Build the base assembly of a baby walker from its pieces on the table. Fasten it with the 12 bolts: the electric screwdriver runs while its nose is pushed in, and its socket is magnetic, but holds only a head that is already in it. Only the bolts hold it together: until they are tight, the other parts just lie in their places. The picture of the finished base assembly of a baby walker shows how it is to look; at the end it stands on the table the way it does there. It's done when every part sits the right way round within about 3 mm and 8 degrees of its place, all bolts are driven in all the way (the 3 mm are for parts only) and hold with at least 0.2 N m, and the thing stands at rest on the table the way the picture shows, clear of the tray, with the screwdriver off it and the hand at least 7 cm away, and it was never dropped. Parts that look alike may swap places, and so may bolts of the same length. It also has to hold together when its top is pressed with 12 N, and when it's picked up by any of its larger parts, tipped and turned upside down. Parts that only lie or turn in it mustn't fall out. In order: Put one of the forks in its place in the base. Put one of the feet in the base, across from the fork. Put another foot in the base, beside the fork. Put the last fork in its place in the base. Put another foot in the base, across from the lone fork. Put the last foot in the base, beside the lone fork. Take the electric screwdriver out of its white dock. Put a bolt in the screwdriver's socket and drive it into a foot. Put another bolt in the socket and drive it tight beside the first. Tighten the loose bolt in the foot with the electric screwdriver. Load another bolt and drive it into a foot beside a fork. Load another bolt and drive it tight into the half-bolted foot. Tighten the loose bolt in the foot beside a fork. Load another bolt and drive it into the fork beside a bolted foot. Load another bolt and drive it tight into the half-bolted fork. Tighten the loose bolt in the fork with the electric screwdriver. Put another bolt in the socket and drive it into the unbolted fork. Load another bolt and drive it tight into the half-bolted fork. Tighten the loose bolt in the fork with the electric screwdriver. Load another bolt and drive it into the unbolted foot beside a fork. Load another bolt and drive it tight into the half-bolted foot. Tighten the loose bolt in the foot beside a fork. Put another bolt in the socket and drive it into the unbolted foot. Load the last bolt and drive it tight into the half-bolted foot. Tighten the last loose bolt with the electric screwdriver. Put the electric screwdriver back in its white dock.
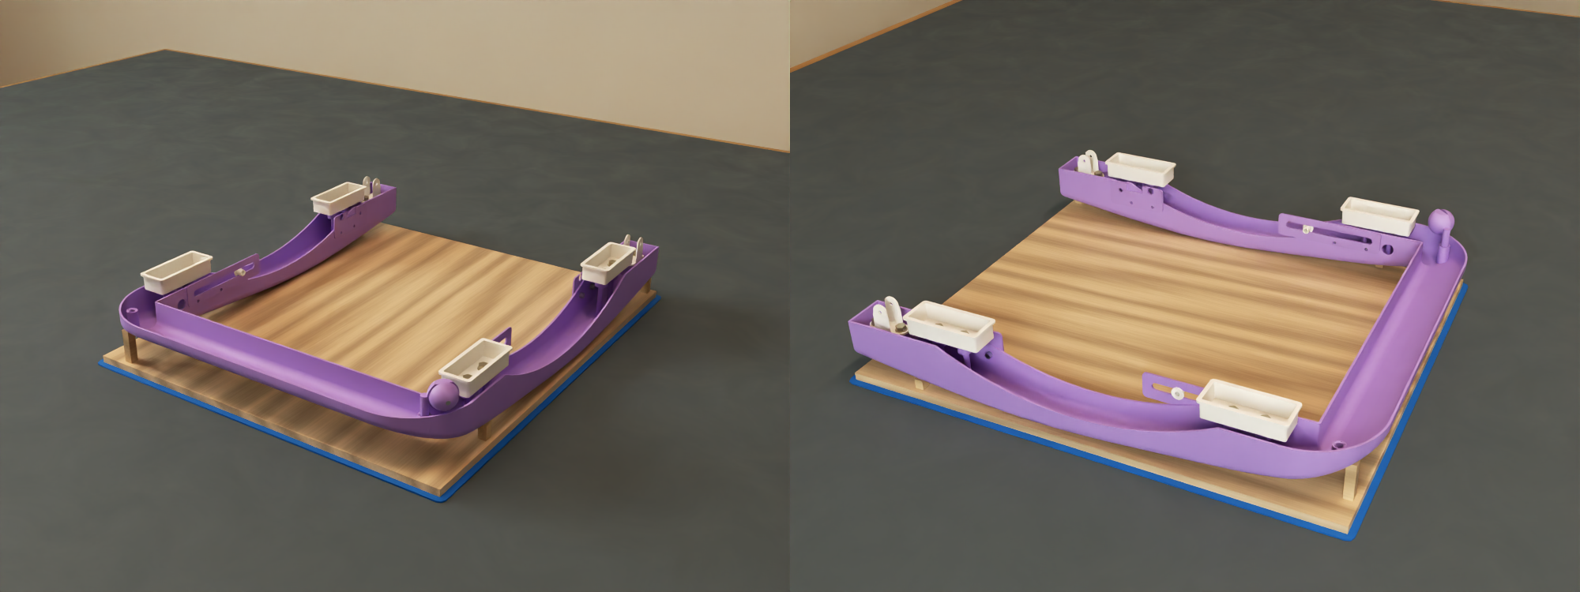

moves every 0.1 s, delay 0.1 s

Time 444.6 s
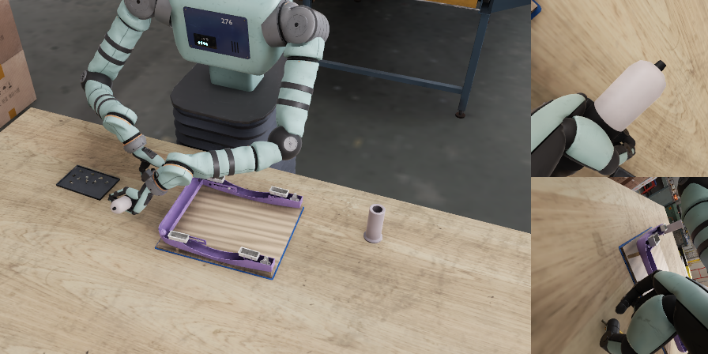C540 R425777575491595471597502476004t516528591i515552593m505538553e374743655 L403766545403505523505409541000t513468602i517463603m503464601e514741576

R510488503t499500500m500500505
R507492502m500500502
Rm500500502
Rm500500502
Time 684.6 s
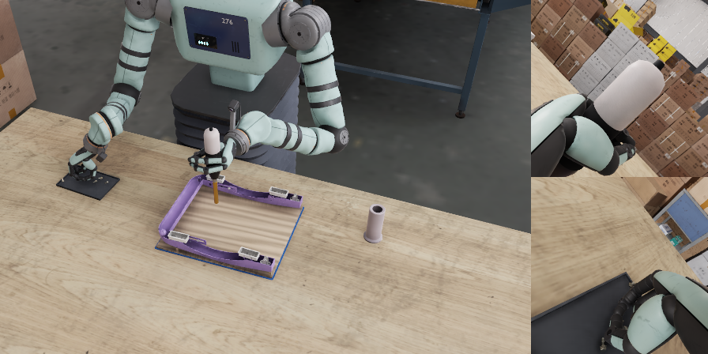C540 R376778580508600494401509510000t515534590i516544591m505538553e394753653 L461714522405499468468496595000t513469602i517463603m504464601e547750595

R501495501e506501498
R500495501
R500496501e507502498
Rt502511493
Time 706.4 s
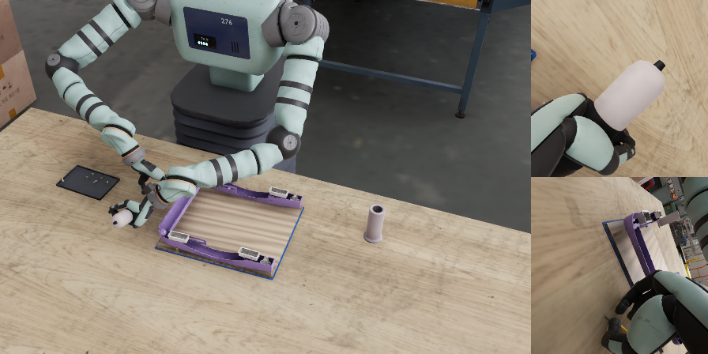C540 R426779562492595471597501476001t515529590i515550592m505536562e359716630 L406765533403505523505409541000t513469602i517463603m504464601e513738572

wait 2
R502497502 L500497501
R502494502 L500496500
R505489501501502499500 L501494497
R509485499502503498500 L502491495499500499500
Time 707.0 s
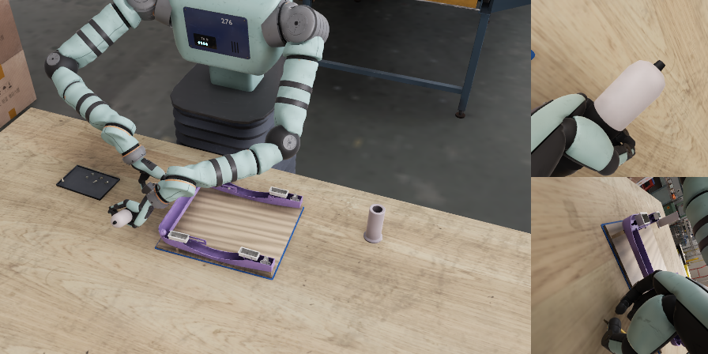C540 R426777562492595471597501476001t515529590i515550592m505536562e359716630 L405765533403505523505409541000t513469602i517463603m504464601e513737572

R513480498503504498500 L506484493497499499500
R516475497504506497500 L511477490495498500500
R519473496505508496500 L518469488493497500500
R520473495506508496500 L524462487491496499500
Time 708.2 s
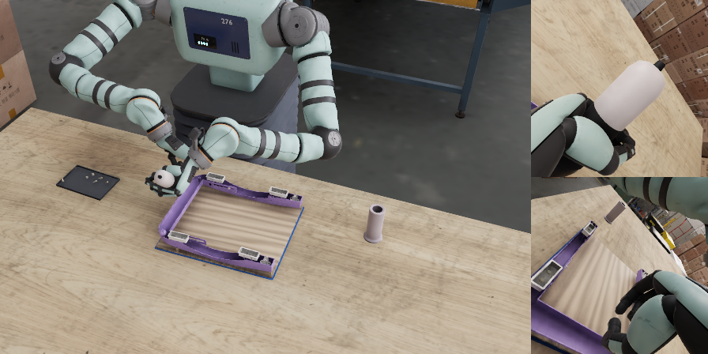C540 R450752555503600496583495444001t515529590i515550592m505536562e369707612 L437729520401511500492432573000t513469602i517463603m504464601e539734567

R521490494505508495500 L543484509486493499500e530511524
R521489494505508495500 L544484511486493500500
R521489495505509495500 L545484512486493500500e531510530
R521489496506509495500 L546484511485493499500
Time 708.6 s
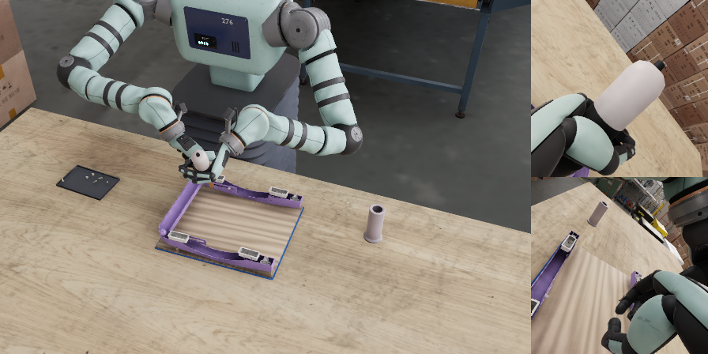C540 R460747552510599504574495433001t515529590i515550592m505536562e375706606 L457722523401510487484449585000t513469602i517463603m504464601e553738577

R521489495506509496500 L546485511486494499500
R521490495505509496500 L545488512486494499500
R521491495505509495500 L544495515487494500500
R520492495506509495500 L541502519488494500500e529500550
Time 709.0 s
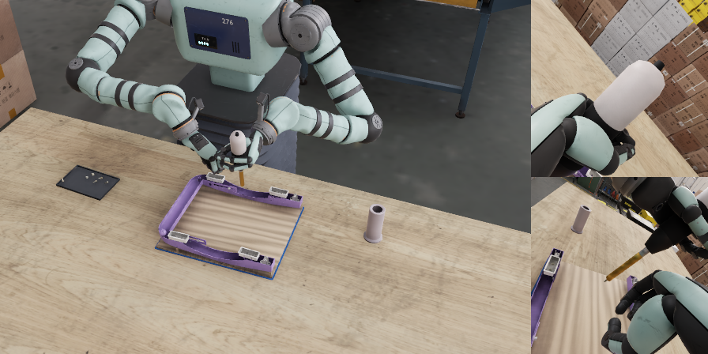C540 R471743549519597512562497422001t515529590i515550592m505536562e385705600 L480717529404507475474470592000t513469602i517463603m504464601e572739597

R520495496506509495500 L540507522489494499500
R520498496505509495500 L540512525489495499500
R520502495505509496500 L540515527489495500500
R521505495505509496500 L539516526490495500500
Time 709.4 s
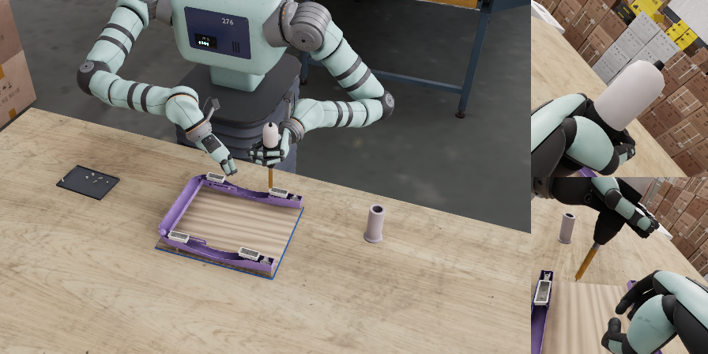C540 R480743547527595517553501415001t515529590i515550592m505536562e390705598 L496721537406503467467484593000t513469602i517464603m504464601e580738617

R520507495505508495500 L535516524491496499500
R519508495506508495500 L529515521493496500500
R516508495505508496500 L521513514495497500500
R514507496503507497500 L512511508497499500500
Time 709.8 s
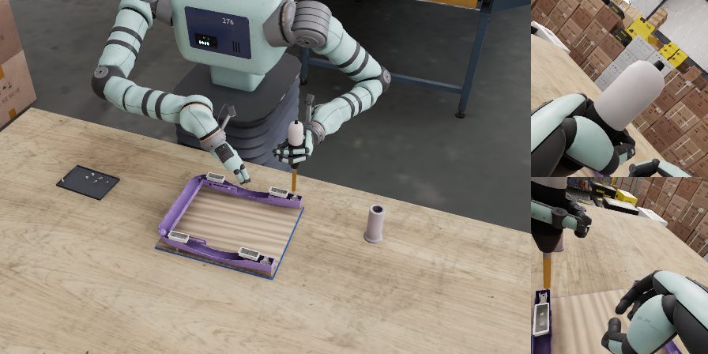C540 R489746545535591522542506409001t515529590i515550592m505536562e399708596 L510727546408499461461495592000t513469602i517464603m504464601e581734644

R511505497502505498500 L506508505
R507502499502503498500 L502503503
R503500500501502499500 L500500502
hold
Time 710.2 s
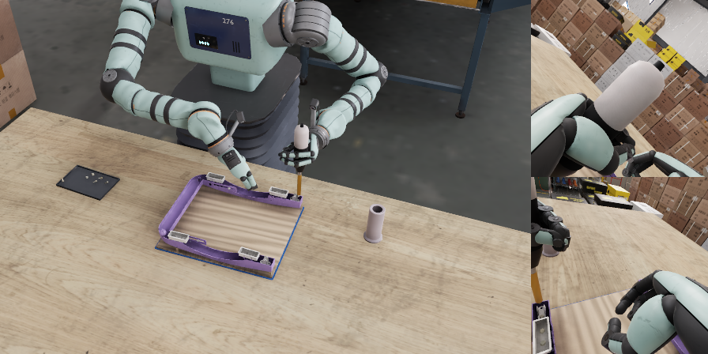C540 R494749543540589524536509407001t515529590i515550592m505536562e405710595 L513731548408498461461497592000t513469602i517464603m504464601e580733650

hold
L499498501
hold
hold
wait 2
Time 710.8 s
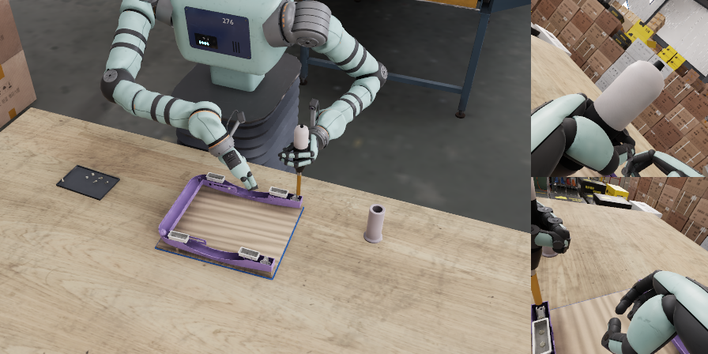C540 R494749543540589523535508407001t515529590i515550592m505536562e405710595 L513731548408498461461497592000t513469602i517464603m504464601e579734650

hold
hold
hold
hold
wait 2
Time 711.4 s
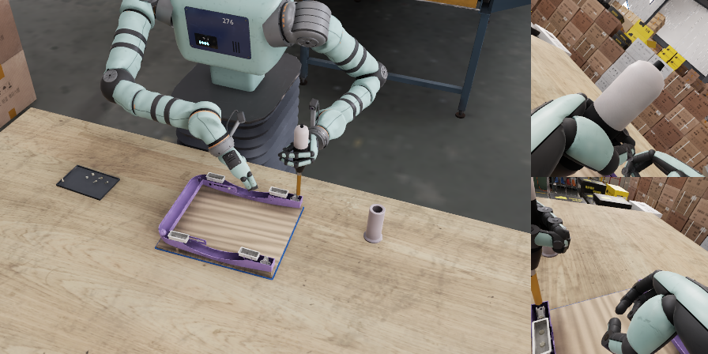C540 R494749543540589523535508407001t515529590i515550592m505536562e405710595 L513731548408498461461497592000t513469602i517464603m504464601e579734650

hold
hold
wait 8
Li498520487
hold
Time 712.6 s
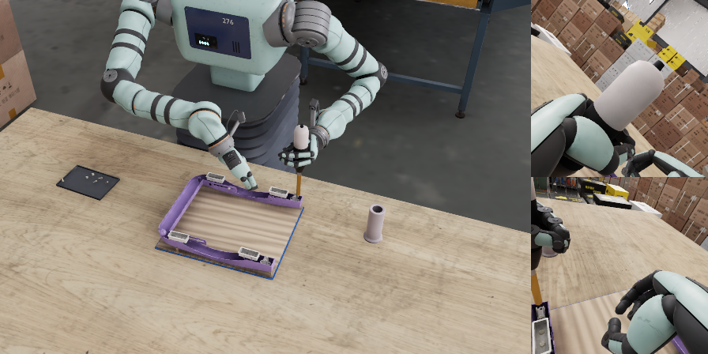C540 R494749543540589523535508407001t515529590i515550592m505536562e405710595 L513731548408498461461497592000t513469602i517464603m504464601e579734650

hold
hold
hold
Li498521486
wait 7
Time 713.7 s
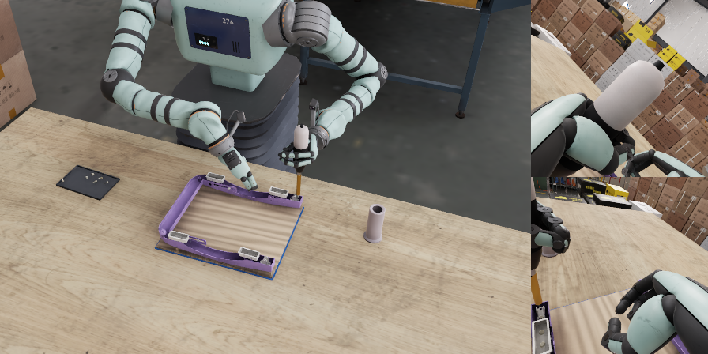C540 R494749543540589523535508407001t515529590i515550592m505536562e405710595 L513731548408498461461497592000t513469602i517463603m504464601e579734650

hold
L500498501
L500499501
L500500501
L500500501
L499501501
L499502502
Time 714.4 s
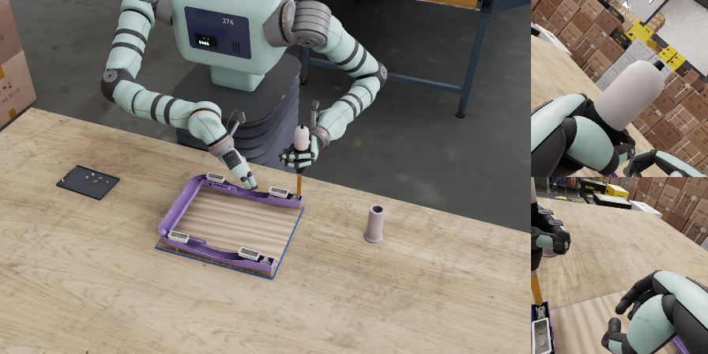C540 R494749543540589523535508407001t515529590i515550592m505536562e405710595 L513732547408498461461497592000t513469602i517463603m504464601e579734650

L499503502
L499502501
hold
hold
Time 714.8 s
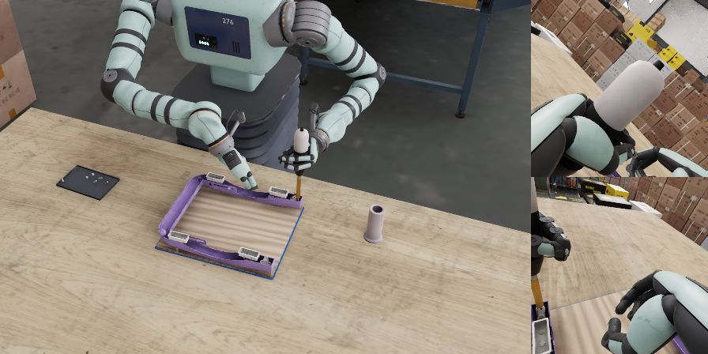C540 R494749543540589523535508407001t515529590i515550592m505536562e405710595 L513734547408498461461497592000t513469602i517463603m504464601e578734650

hold
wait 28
L500499501
L500501501
L499502501
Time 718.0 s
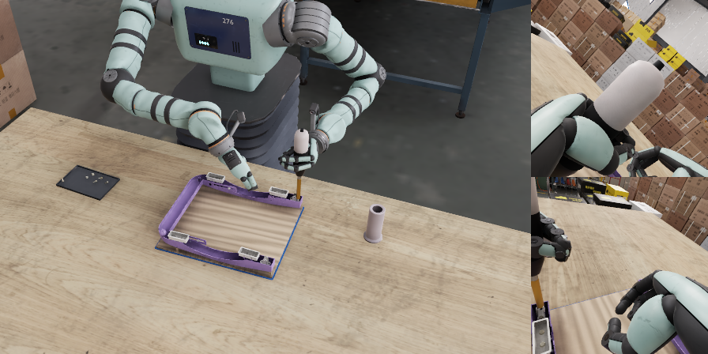C540 R494749543540589523535508407001t515529590i515550592m505536562e405710595 L513734547408498461461497592000t513469602i517463603m504464601e578734650

hold
hold
L500500501
hold
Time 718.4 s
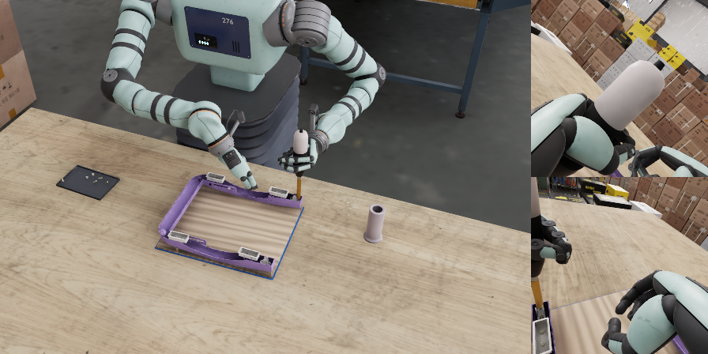C540 R494749543540589523535508407001t515529590i515550592m505536562e405710595 L513734547408499461461497592000t513469602i517463603m504464601e578735650

hold
L500498502
hold
hold
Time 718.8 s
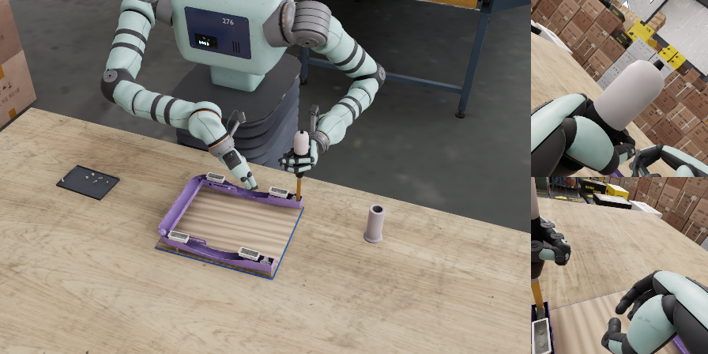C540 R494749543540589523535508407001t515529590i515550592m505536562e405710595 L513735547408498461461497592000t513469602i517463603m504464601e578735650

hold
hold
hold
hold
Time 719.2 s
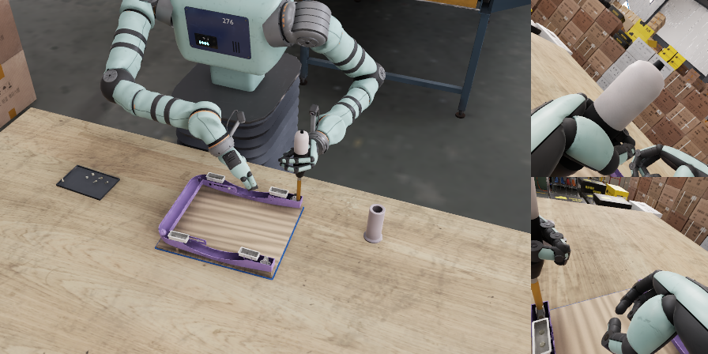C540 R494749543540589523535508407001t515529590i515550592m505536562e405710595 L513735547408498461461497592000t513469602i517463603m504464601e578735650

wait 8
Lt506482493
hold
hold
hold
hold
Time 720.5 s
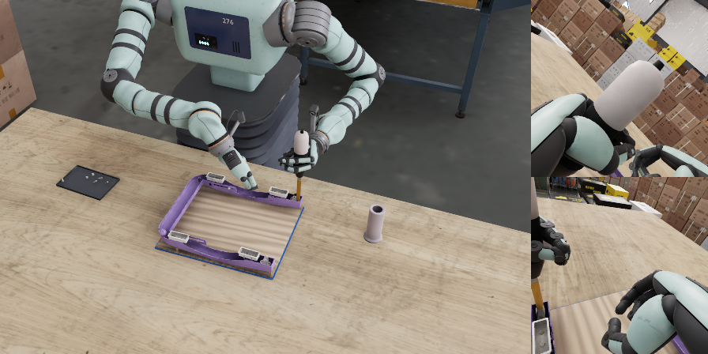C540 R494749543540589523535508407001t515529590i515550592m505536562e405710595 L513735547408498461461497592000t513469602i517463603m504464601e578735650

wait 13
L499500502
L498501503
L498501503500499499500
hold
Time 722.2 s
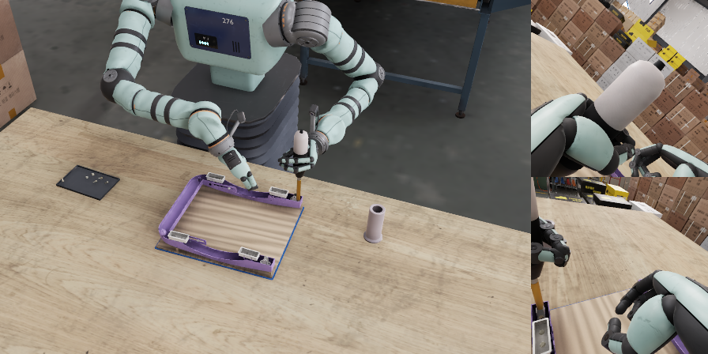C540 R494749543540589523535508407001t515529590i515550592m505536562e405710595 L513735548408498461461497592000t513469602i517463603m504464601e578735651

L501499500
hold
L501499500
hold
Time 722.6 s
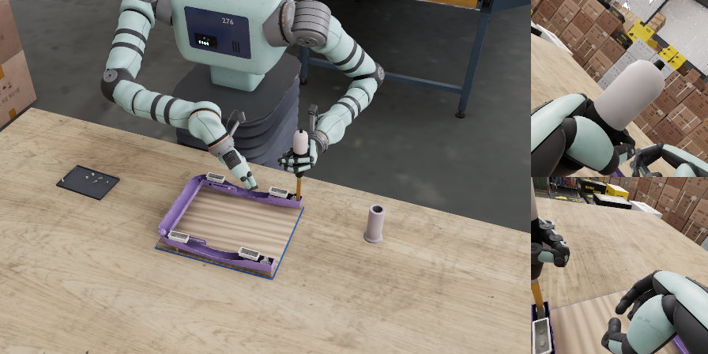C540 R494749543540589523535508407001t515529590i515550592m505536562e405710595 L513735548408499460460497592000t513469602i517463603m504464601e578735651

hold
hold
hold
hold
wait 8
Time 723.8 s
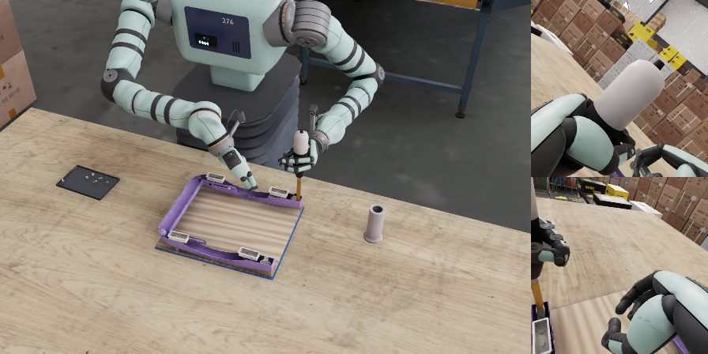C540 R494749543540589523535508407001t515529590i515550592m505536562e405710595 L513735548408499460460497592000t513469602i517463603m504464601e578735651

hold
hold
hold
Li498520487
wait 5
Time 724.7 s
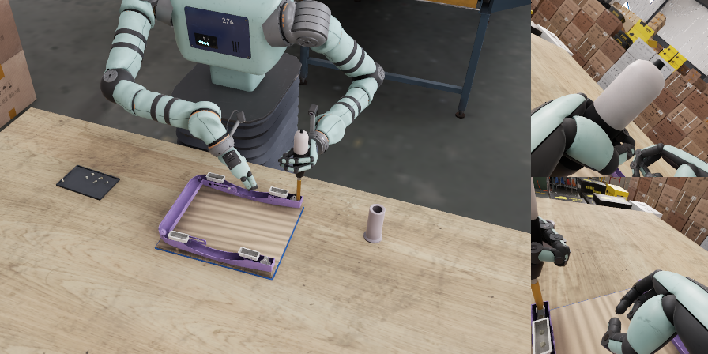C540 R494749543540589523535508407001t515529590i515550592m505536562e405710595 L513735548408499460460497592000t513469602i517463603m504464601e578735651

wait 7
L500499501
L500498501
hold
L499497501
hold
hold
hold
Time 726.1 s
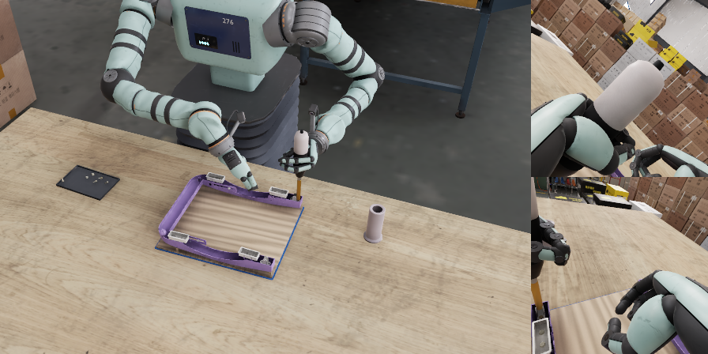C540 R494749543540589523535508407001t515529590i515550592m505536562e405710595 L513735547408498460460497592000t513469602i517463603m504464601e578735651

hold
hold
hold
hold
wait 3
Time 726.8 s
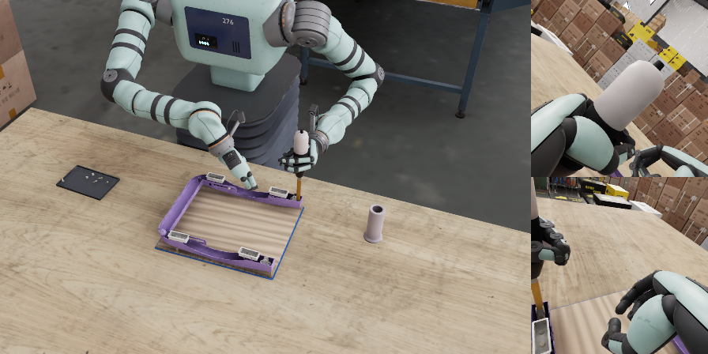C540 R494749543540589523535508407001t515529590i515550592m505536562e405710595 L513735547408498460460497592000t513469602i517463603m504464601e577735651

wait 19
L500500502
L500502503
hold
hold
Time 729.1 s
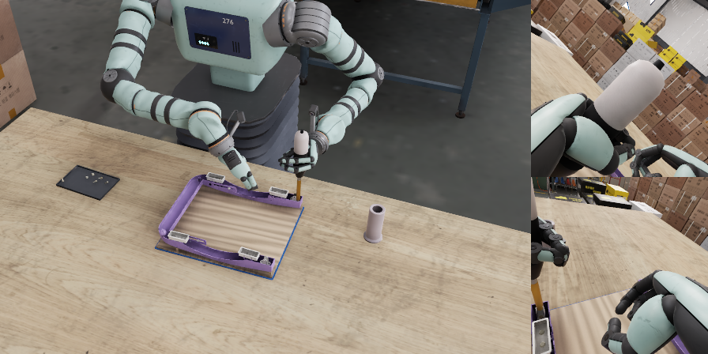C540 R494749543540589523535508407001t515529590i515550592m505536562e405710595 L513735548408498460460497592000t513469602i517463603m504464601e577735651

L499499500
hold
L500499500
hold
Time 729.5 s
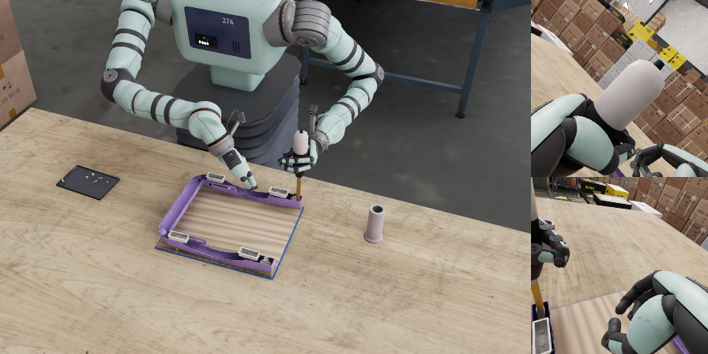C540 R494749543540589523535508407001t515529590i515550592m505536562e405710595 L513735548408499460460497592000t513469602i517463603m504464601e577735651

hold
L500499501
hold
hold
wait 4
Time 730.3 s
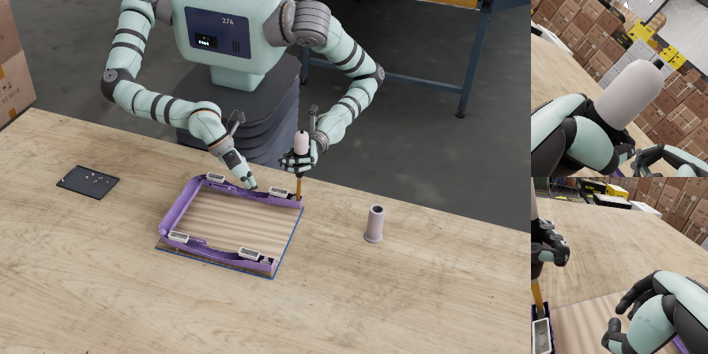C540 R494749543540589523535508407001t515529590i515550592m505536562e405710595 L513735548408499460460497592000t513469602i517463603m504464601e578735651

hold
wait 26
R499498502
R496498502499499500500
R493499503499497500500
